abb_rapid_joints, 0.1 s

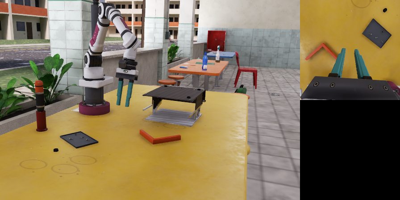R joints 39 32 93 -31 61 -138, 320 -322 917, -6 -20 -98, -100 -1 6, 27. Camera 773 -1317 1193, -31 92 -23, 94 33 3
MoveAbsJ [39.2,32.0,92.6,-30.7,60.6,-137.8], vmax, fine, tool0;
g_MoveTo 27.0;

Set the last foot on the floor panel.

MoveAbsJ [45.5,33.3,92.6,-30.3,57.5,-140.3], vmax, fine, tool0;
